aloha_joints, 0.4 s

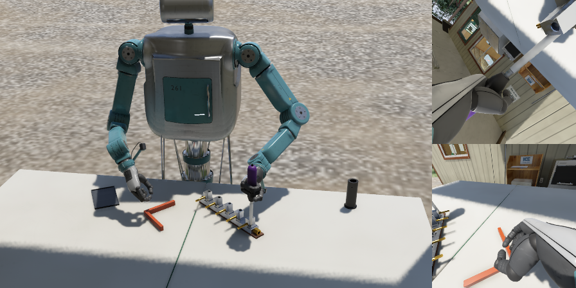R joints 11 15 -19 96 40 -60 29, 440 -82 837, -19 62 -76, 98 6 -20, 2, tips 18 35 107, 18 59 108, 7 43 74. L joints 15 42 -41 91 -83 -37 41, 563 339 950, 81 59 2, -59 80 -12, 0, tips 35 -64 103, 20 -37 68, 5 -37 67. Torso joints 379. Base. Camera 2022 437 1841, -89 -15 -43, -16 99 -2
[0.253, 0.731, -0.710, 1.587, -1.450, -0.644, 0.708, 0.00, 0.035, -0.064, 0.103, 0.020, -0.037, 0.068, 0.005, -0.037, 0.067, 0.191, 0.266, -0.340, 1.674, 0.699, -1.042, 0.506, 0.02, 0.018, 0.035, 0.107, 0.018, 0.059, 0.108, 0.007, 0.043, 0.074, 0.379, 0.000, 0.000, 0.000]

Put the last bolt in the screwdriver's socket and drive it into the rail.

[0.252, 0.729, -0.712, 1.579, -1.458, -0.644, 0.722, 0.00, 0.034, -0.066, 0.102, 0.021, -0.045, 0.056, 0.006, -0.047, 0.056, 0.191, 0.266, -0.340, 1.675, 0.699, -1.041, 0.506, 0.02, 0.018, 0.035, 0.107, 0.018, 0.060, 0.108, 0.007, 0.043, 0.074, 0.379, 0.000, 0.000, 0.000]
